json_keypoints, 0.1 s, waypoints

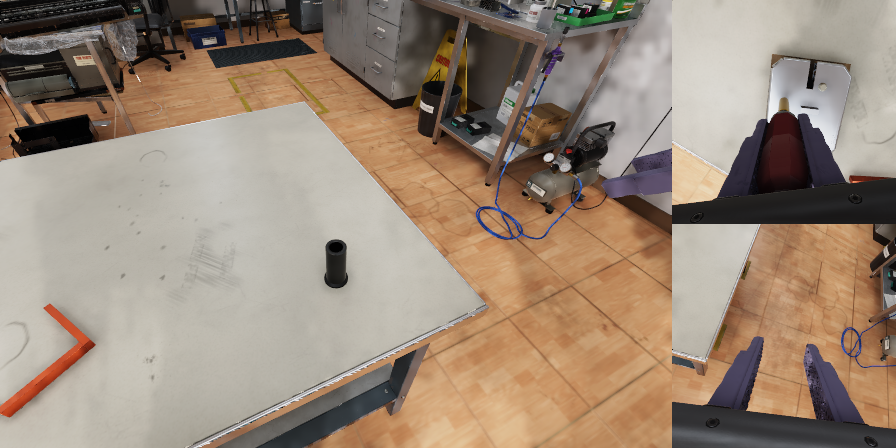R 513 -367 1048, 64 17 -74, 52 -81 26, 46. L 226 726 928, 0 0 -100, 95 -30 0, 32. Base. Camera 151 3 1303, 71 3 -70, 4 -100 0
{"right": {"points": [436.0, -387.4, 1137.8, 496.0, -339.7, 1039.7, 530.8, -393.6, 1057.2]}, "left": {"points": [226.7, 726.2, 1048.2, 251.1, 718.0, 928.1, 201.5, 733.8, 928.3]}, "base": [0.0, 0.0, 0.000]}

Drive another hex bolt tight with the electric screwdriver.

{"right": {"points": [436.5, -388.1, 1138.2, 495.8, -339.5, 1039.9, 531.6, -393.8, 1057.7]}, "left": {"points": [227.0, 724.6, 1042.0, 236.0, 721.7, 922.0, 216.9, 727.8, 922.1]}}
